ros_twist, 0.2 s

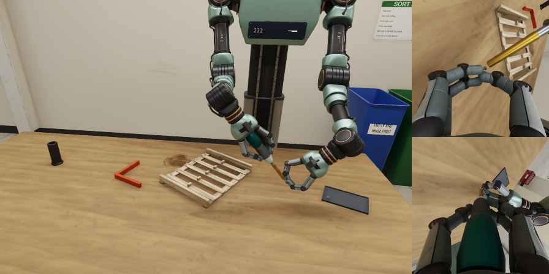R 535 -43 191, 2 63 -78, -47 69 55, 21, tips 0 -20 145, 12 19 146, -12 18 146. L 527 46 80, 0 -71 -71, -65 -54 54, 0, tips 0 5 128, 12 -4 130, -12 -4 130. Base. Camera 1306 -138 605, -90 -11 -43, -13 99 1

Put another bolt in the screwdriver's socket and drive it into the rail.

right_twist: {linear: {x: 0.000, y: 0.000, z: 0.000}, angular: {x: 0.00, y: 0.00, z: 0.00}}
right_gripper: {position: 0.007}
right_thumb: {thumb_x: 0.000, thumb_y: 0.000, thumb_z: 0.000}
right_index: {index_x: 0.000, index_y: 0.000, index_z: 0.000}
right_middle: {middle_x: 0.000, middle_y: 0.000, middle_z: 0.000}
left_twist: {linear: {x: 0.003, y: -0.007, z: 0.005}, angular: {x: -0.22, y: 0.01, z: 0.17}}
left_gripper: {position: 0.000}
left_thumb: {thumb_x: 0.000, thumb_y: 0.000, thumb_z: 0.000}
left_index: {index_x: 0.000, index_y: 0.000, index_z: 0.000}
left_middle: {middle_x: 0.000, middle_y: 0.000, middle_z: 0.000}
cmd_vel: {linear: {x: 0.000, y: 0.000}, angular: {z: 0.00}}
